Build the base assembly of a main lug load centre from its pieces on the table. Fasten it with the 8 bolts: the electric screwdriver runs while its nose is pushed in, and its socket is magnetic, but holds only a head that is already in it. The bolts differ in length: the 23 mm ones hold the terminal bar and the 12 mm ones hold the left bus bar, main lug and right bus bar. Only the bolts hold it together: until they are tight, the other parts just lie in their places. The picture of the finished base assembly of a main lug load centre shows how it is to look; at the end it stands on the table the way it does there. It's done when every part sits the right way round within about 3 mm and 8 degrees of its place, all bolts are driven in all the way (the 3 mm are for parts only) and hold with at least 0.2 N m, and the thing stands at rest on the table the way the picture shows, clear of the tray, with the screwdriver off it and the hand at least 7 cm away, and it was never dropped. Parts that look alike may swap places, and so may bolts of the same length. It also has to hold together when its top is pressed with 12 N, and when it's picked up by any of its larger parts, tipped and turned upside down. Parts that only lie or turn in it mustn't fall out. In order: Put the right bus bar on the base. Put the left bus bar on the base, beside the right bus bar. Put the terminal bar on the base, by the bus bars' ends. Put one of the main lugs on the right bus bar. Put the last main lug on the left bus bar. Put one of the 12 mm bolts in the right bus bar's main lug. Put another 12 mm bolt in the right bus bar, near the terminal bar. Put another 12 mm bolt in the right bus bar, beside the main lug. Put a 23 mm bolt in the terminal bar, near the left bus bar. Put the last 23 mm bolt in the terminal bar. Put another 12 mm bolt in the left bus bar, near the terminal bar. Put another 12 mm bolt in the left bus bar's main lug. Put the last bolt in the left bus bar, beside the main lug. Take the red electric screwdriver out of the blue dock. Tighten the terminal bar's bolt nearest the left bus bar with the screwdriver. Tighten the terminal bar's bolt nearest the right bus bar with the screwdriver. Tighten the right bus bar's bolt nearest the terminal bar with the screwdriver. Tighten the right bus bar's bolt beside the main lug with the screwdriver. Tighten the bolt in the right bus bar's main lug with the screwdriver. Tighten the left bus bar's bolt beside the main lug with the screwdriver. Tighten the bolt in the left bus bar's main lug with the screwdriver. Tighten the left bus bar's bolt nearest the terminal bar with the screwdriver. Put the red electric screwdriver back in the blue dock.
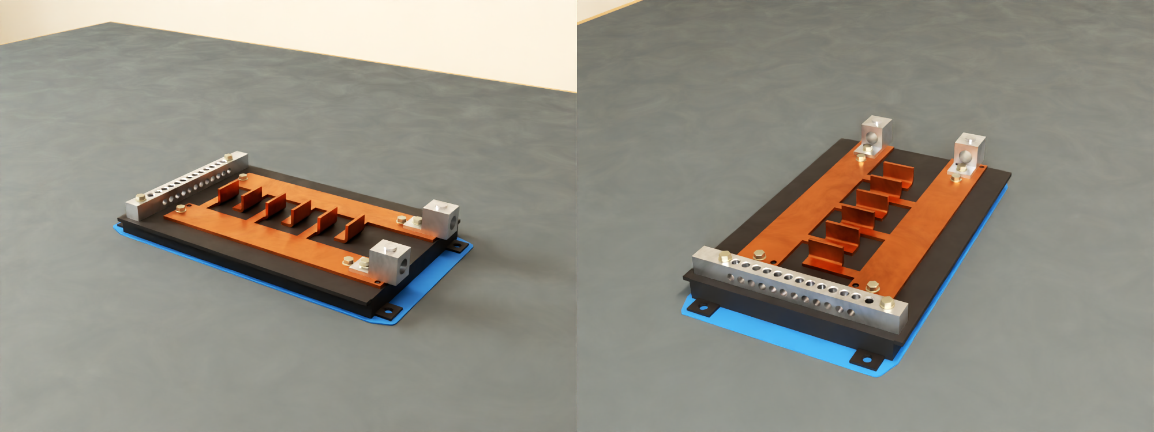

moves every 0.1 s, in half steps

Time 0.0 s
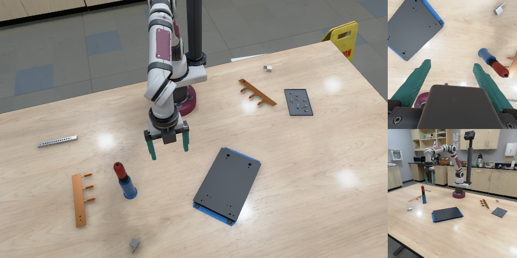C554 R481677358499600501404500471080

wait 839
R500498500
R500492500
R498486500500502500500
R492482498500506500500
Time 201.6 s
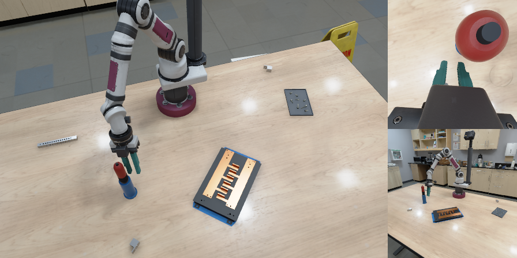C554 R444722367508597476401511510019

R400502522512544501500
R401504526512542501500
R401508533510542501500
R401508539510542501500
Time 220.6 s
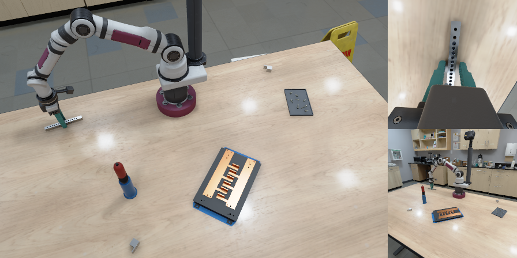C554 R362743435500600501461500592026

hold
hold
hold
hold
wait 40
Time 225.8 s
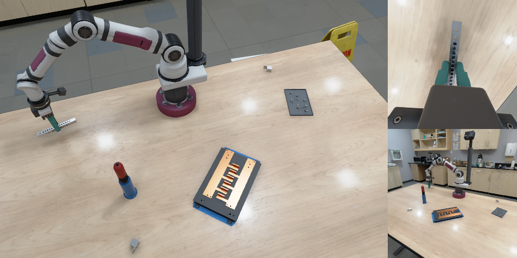C554 R361735423500600500450500587014

R510482402500470500500
R516486397498470500500
R520488396498468500500
R528488398498468500500
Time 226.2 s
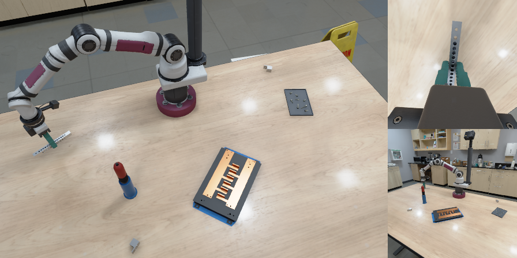C554 R365731399501600502429499571014

R533486401498470500500
R540488405498470500500
R546490406498470500500
R547494411498470500500
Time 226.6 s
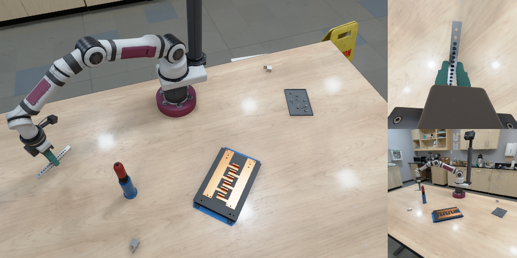C554 R374729378500600502415499553014

R551496414498470500500
R554496415498470500500
R560494416498470500500
R566494420498470500500
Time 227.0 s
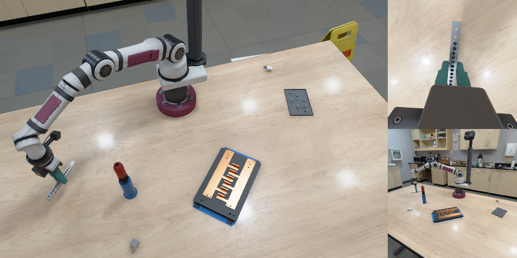C554 R386728360500600502406500533014

R572494425498470500500
R582494430498470500500
R585494435498470500500
R583494440498470500500
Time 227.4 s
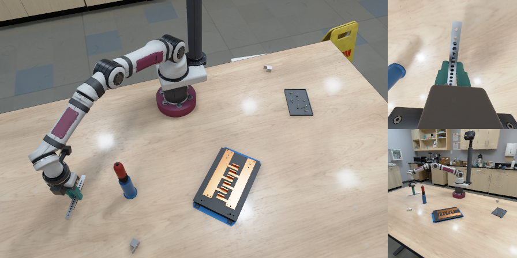C554 R404726345499600501401499511014

R586496443499470498500
R590496446499470498500
R590496453500470498500
R593496459500472500500
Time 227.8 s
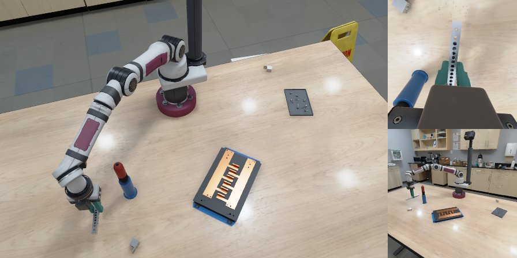C554 R423726334500600501401500488014

R596496464498472500500
R599496467499470498500
R597498475500470498500
R595500485500470500500
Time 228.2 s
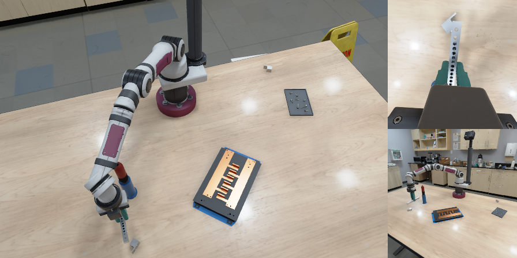C554 R445725327499600501406499466014

R595502493498470500500
R599506498500470498500
R601506501500472498500
R599504506500472498500
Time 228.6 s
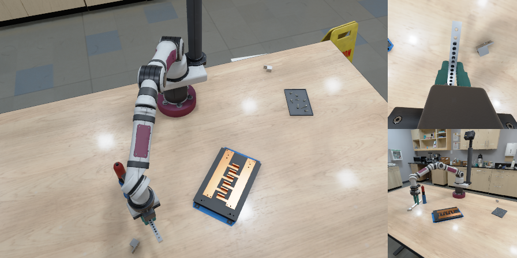C554 R466726327499600500415499447014

R600502513500470498500
R603500518500470498500
R604502522500470498500
R601506525500470498500
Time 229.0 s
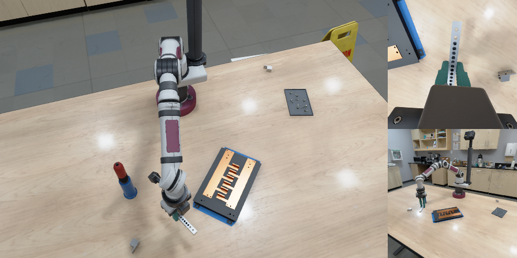C554 R486727330499600500428500431014

R597508533500470498500
R595508540500470500500
R587508540500472500500
R574512535502476499500
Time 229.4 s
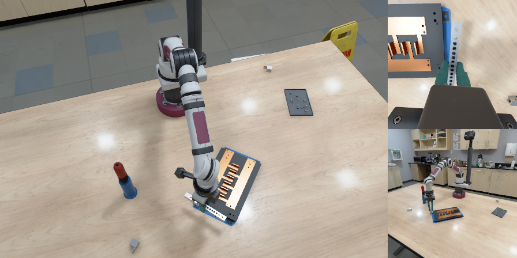C554 R508729339499600500447499415014

R553518526502482499500
R534524519500488498500
R519526513500492498500
R509526506
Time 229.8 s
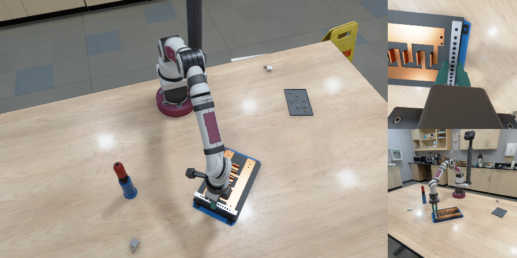C554 R515734343499600501454500411014

R502520499
R501512496
R500506498
hold
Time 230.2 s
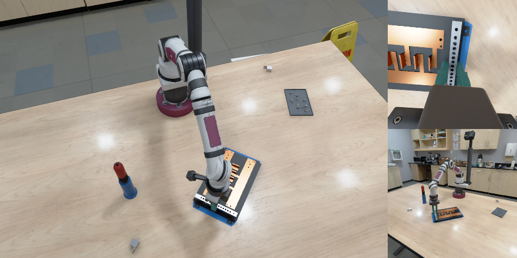C554 R515737342500600501454500411014

hold
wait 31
R500502500500500502500
R500502500498500501500
R502502500
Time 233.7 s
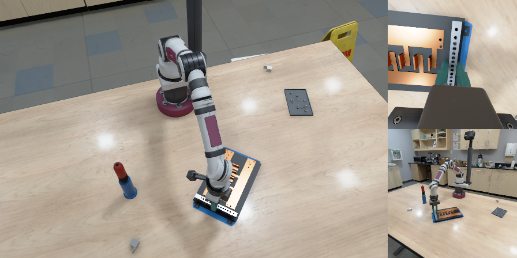C554 R515737342499600500454499411014

R502504500
R500506500
R498504500
R498504500
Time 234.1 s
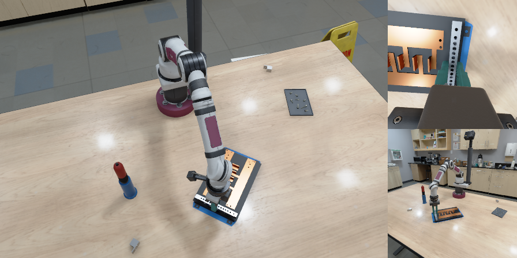C554 R515738342499600499454499411014

hold
hold
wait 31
R498502501500500502514
R498502501500500502508
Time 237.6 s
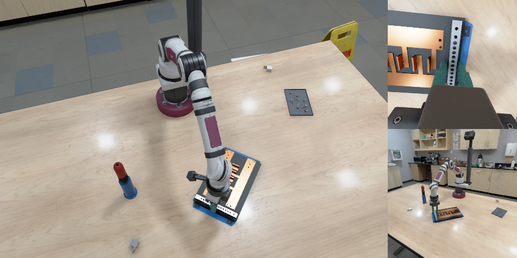C554 R515738342499600499454499411026

R500500500
hold
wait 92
R500498500
R502492500
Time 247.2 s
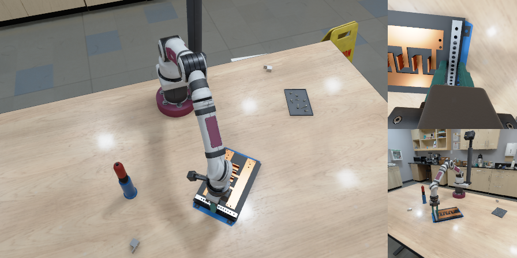C554 R515738342499600499454499411022

R502484500
R504472501
R509462504500500498500
R524460512501504496500
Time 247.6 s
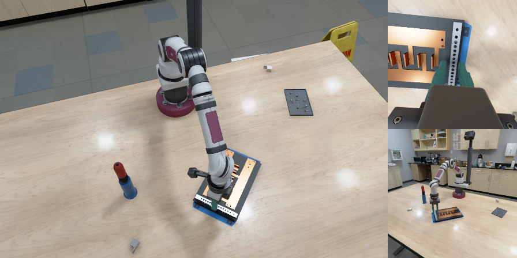C554 R516733343499600499454499411022

R540460520500508494500
R559470529499512489500
R571482537501516486500
R582490543504518484500
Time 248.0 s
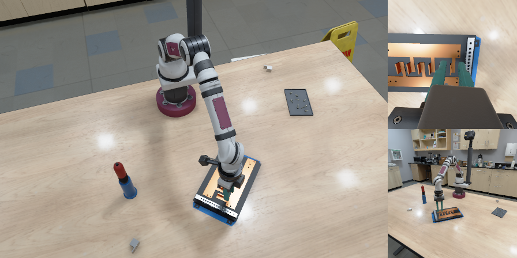C554 R526726348505600498448501415022

R587494549504520484500
R587496557504520483500
R587496563507520481500
R586498567511520482500
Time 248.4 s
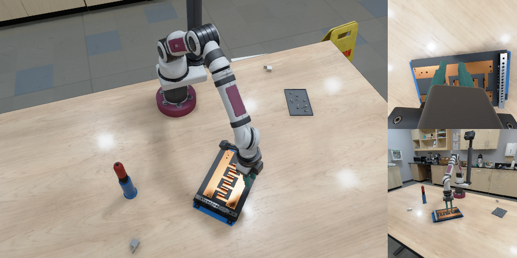C554 R547725361517598499435511425022

R583496570515520483504
R580496576517520484500
R575498579517520484500
R572498582518518484500
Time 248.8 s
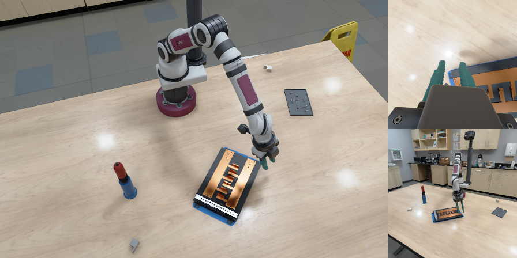C554 R562724374527596505427524435026

R567498587522518485500
R558496589524518487500
R552496589525516490500
R548502595527516490500
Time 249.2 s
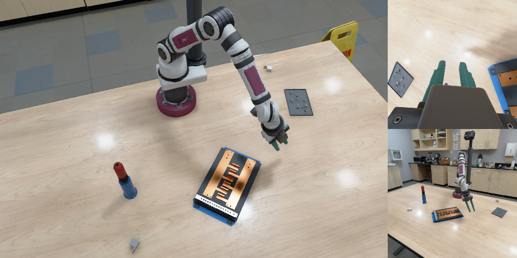C554 R575724393537592514422539451026

R545506598529516493500
R541508599530516495500
R537508600532514496504
R532506601533514498500
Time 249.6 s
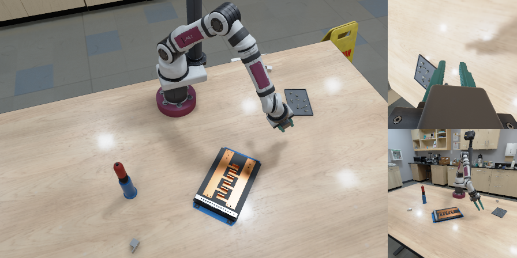C554 R585725417544585529419551472026

R527504604533514500500
R523504607534512502500
R516506609535510507500
R511508610537510509500
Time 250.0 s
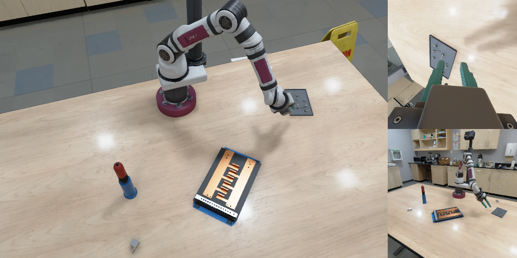C554 R590727440545578545416553493030

R508510609538510512500
R501512610537508516500
R497514611537508518500
R492514607536506519500
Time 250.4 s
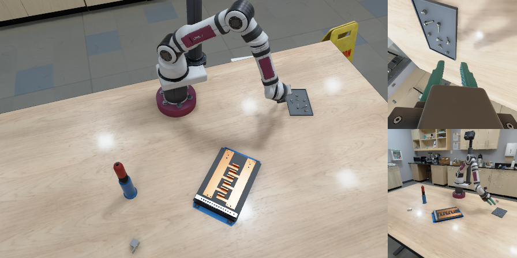C554 R591729464540568561410543512030

R486514604536506521504
R480514602535504525500
R477514601534502527500
R474514596532502529500
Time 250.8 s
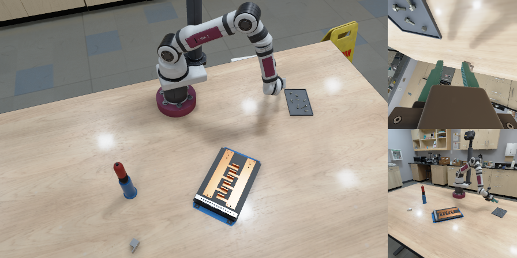C554 R588732483533560573406524522034

R472516588528500528500
R479516573522500520500
R488516557515500514500
R495514536508500508500
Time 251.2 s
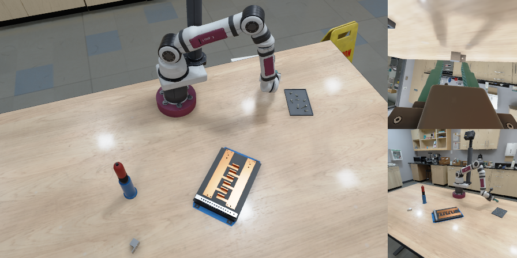C554 R583735501524551583403503526034

R499512518
R502506509
hold
hold
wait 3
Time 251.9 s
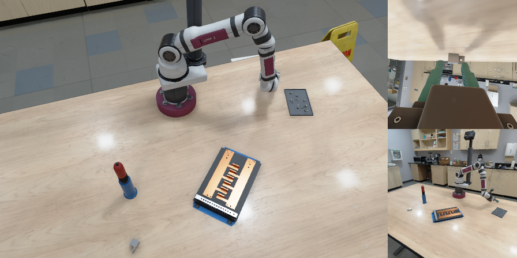C554 R583737504522549584403500526034

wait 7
R500502502
R500504506
R501506511
R502510517500498500500
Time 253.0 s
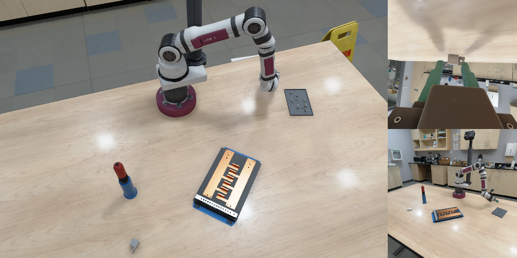C554 R583738506522549584403500525034

R502514523
R504514524
R504510517
R503506511
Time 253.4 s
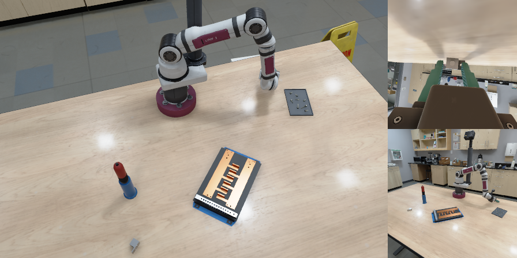C554 R584740511521549584403500525034

R502504507
hold
hold
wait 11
R500500500502500500466
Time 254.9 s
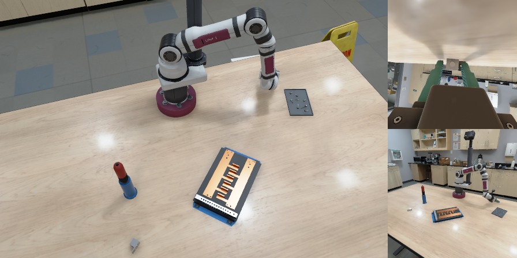C554 R584741511522549584403500525034

hold
R500500500500500500500
hold
hold
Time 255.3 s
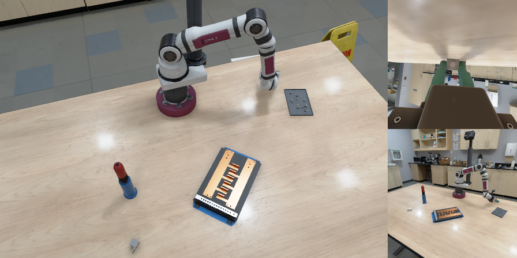C554 R584741511522549585403500525022

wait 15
R500498500
R500492500
R501484494499500498500
R506476485496500493500
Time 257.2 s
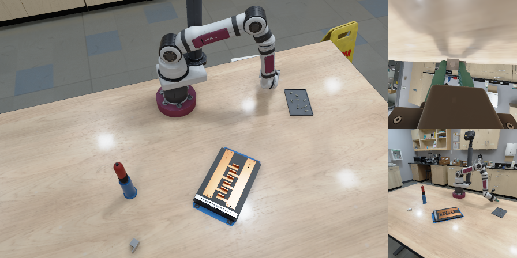C554 R584738510522549584403502525022

R512472470493500488500
R515472450486500480500
R517474434480500472500
R518480420475498467500
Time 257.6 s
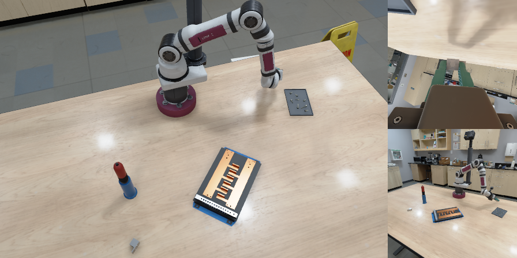C554 R587733498531554578405521524022

R519484408470498464500
R517486401466498463500
R511486400463496466500
R507484399461496467500
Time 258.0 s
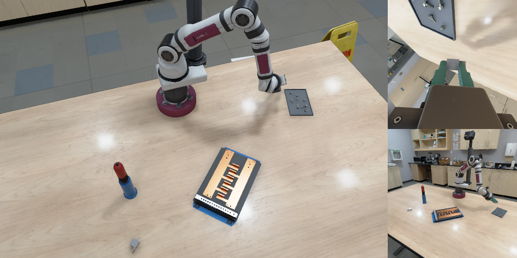C554 R590729477545561565414550512022

R503486398460494471500
R497488396459494473500
R493490397456494477500
R487492398454492478500
